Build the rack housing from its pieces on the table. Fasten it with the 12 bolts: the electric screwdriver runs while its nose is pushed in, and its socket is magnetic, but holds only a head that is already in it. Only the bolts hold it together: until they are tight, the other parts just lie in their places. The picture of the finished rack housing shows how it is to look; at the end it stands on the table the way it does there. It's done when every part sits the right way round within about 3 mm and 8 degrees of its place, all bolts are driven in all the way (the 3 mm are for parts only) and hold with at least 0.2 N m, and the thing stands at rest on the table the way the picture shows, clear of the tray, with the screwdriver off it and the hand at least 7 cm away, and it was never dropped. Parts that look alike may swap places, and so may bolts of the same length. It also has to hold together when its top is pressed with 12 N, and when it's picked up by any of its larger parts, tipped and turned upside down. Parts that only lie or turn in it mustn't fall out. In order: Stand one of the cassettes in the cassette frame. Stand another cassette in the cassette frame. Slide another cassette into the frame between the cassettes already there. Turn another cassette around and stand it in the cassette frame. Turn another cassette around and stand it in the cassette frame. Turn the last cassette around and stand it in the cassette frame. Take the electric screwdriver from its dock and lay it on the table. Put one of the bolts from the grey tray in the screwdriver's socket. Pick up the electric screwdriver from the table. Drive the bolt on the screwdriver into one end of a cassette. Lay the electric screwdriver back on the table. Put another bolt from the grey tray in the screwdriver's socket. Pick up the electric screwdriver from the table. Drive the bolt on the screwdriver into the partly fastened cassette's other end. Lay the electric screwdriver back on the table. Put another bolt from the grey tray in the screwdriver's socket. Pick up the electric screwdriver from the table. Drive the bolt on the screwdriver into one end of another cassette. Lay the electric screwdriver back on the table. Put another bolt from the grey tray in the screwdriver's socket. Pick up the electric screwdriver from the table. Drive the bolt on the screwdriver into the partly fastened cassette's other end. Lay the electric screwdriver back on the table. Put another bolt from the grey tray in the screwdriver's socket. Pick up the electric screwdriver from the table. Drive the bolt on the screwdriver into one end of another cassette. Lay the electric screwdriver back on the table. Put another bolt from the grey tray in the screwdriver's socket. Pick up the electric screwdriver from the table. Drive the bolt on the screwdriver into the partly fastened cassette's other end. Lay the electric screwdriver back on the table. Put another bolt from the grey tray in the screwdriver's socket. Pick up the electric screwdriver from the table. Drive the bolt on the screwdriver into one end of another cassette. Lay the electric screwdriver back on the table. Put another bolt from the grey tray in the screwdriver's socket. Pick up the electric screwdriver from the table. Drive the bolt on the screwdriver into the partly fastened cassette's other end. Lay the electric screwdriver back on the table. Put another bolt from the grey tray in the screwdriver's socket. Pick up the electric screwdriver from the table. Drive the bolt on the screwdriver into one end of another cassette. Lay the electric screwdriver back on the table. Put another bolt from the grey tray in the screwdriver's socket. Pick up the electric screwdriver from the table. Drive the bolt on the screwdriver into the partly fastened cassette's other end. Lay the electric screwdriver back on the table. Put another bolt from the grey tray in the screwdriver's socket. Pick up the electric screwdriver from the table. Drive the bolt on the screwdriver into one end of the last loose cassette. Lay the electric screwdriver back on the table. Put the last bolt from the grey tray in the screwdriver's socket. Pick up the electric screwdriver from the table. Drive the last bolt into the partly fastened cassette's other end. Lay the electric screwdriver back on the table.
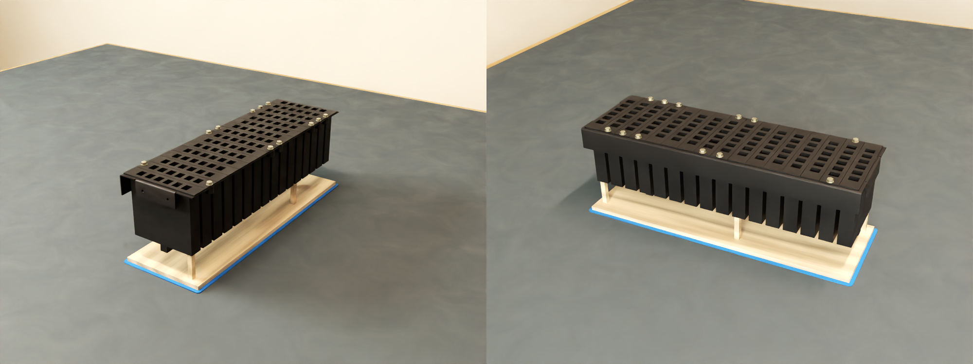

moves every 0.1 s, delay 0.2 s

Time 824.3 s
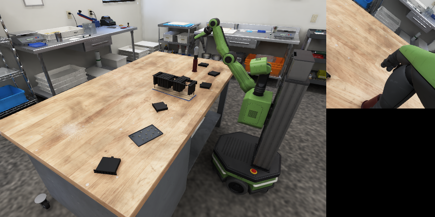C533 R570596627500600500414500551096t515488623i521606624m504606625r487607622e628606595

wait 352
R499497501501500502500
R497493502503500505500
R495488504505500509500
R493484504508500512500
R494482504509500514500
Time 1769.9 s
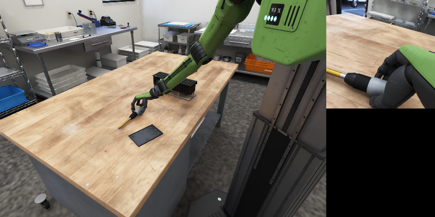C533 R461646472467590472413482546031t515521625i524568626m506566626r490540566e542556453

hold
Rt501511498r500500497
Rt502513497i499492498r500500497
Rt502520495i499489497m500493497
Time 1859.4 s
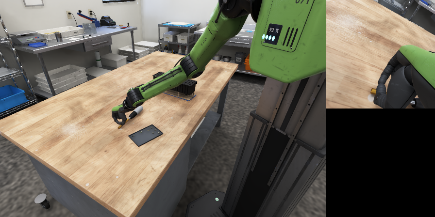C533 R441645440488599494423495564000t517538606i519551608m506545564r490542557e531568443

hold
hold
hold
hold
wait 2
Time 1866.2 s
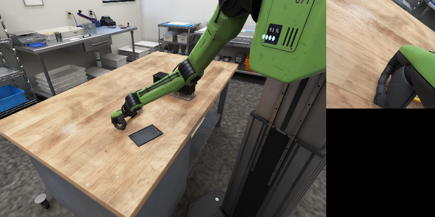C533 R441651437496600498419498558000t517538606i519551608m506545564r490542557e529571437

R498499501499501502500
R499499501499501502500
R499500502499501502500
R499500502499501501500
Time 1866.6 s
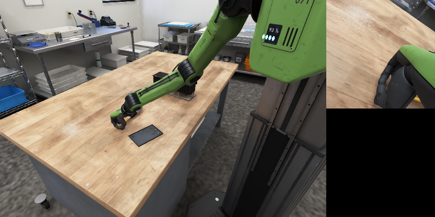C533 R440651438494600496420497559000t517538606i519551608m506545564r490542557e528571437

R499500502
R499500502
R500500502501500499500
R501500501
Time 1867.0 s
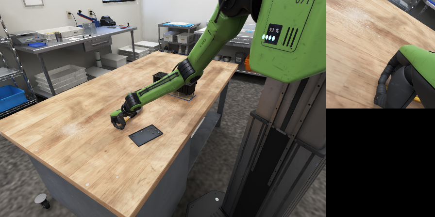C533 R439651438492600495420497560000t517538606i519551608m506545564r490542557e528571438

R502500500502499498500t501502499
R503500499
hold
R501500499499500501500
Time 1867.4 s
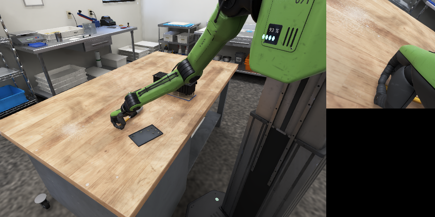C533 R439652439494600497420497560000t517538606i519551608m506545564r490542557e528571437

R499500498
R498499496499500501500
R497499494
R497499495t500503500
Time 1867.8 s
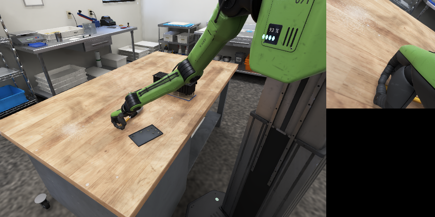C533 R440652439494600497420497560000t517538606i519551608m506545564r490542557e528571437

hold
Rt500504499i500498499
hold
hold
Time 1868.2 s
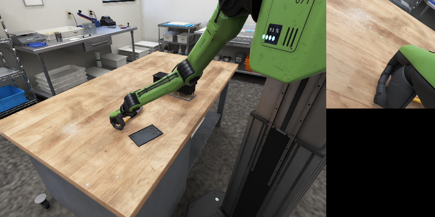C533 R438651437494600496420498560000t517539606i520549607m506545564r490542557e528571436

hold
hold
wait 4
R500498500t500502499i500499499m500500501r500500501
R500494500500501501500t500497500i499505500m500501503r500499504
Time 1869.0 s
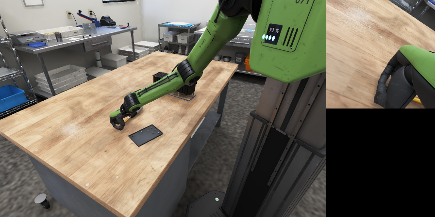C533 R439651437494600496420498560000t517540606i519550607m506545564r490542557e528571436

R501491502499502502500t500493501i498511501m500499507r500499505
R503488504499502502500t500491502i498512501m500499504r500499506
R504488505500502502500t500494501m500500503r500499505
R504489507500502502500t500497500m500500502
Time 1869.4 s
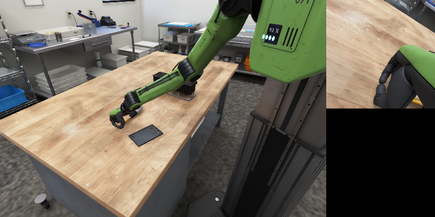C533 R439648438492600495421496561000t517536606i518557608m507544569r490541562e529570438

R505491509500501502500
R506493510500500502500m500500502
R505494509500500502500m500500502
R505495508500500502500
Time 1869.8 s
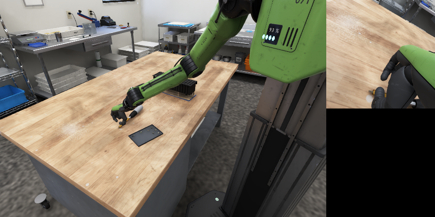C533 R441644441488599496422494563007t517531607i518563608m507544572r490540566e531568444

R504495506m500500502
R503497504
R502498502
hold
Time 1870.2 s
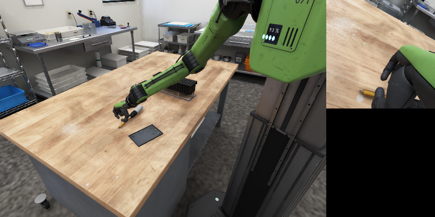C533 R443642444486599496422492563008t517531607i518563608m507544574r490540566e534565449

R500500500
hold
hold
hold
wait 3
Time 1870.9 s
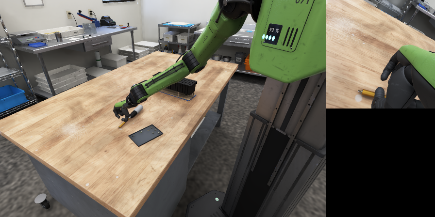C533 R443642444486599496422492563008t517531607i518563608m507544574r490540566e534564449

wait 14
Ri500500501
Rt501495507i499507509m499500508
Rt500482516i500521517m498508529
Rt499467516i502534514m498533545
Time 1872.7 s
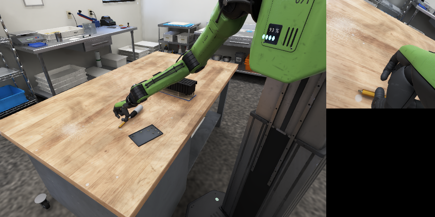C533 R443642444486599496422492563008t517531607i518563608m507544574r490540566e534564449

Rt500465508i504533505m500553539
Rt499477501i506520500m502548520
Rt498489499m502532504
Rt498495499i503502500m501515500
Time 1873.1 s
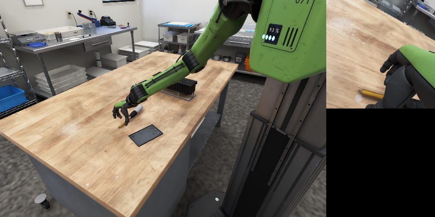C533 R443642444486599496422492563070t517500624i519597625m504573621r490540566e534564449

hold
hold
hold
hold
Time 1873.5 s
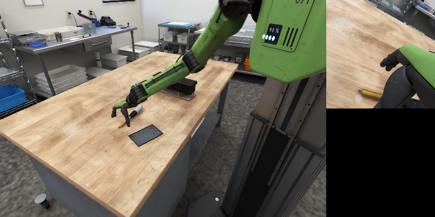C533 R443642444486599496422492563096t515488623i524606624m506606625r490540566e534564449

hold
hold
hold
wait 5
Rt500504501i500498500m500498500
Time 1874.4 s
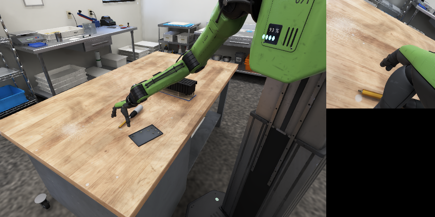C533 R443642444486599496422492563096t515488623i524606624m506606625r490540566e534564449

R502495506500499502500t500516502i500490501m500490500
R503488515500497504500t500517501i500487501m500488500
R506483523498494506500t500514500i500487500m500488500
R508482528496492506500t500511500i500488500m500488500
